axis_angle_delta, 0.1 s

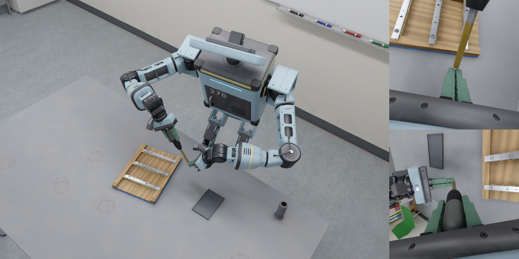R 478 -105 984, -1 57 -82, 18 -81 -56, 31. L 476 -5 859, 0 -65 -76, -100 1 0, 2. Base. Camera 1515 462 2212, -65 -29 -70, -47 88 7

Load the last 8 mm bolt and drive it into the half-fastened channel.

right position: -0.2 0.1 0.1; rotation: 0.06 -0.57 0.82 11.0; gripper: 0.0
left position: 0.0 0.0 0.0; gripper: 0.0
base: 0.0 0.0 0.0
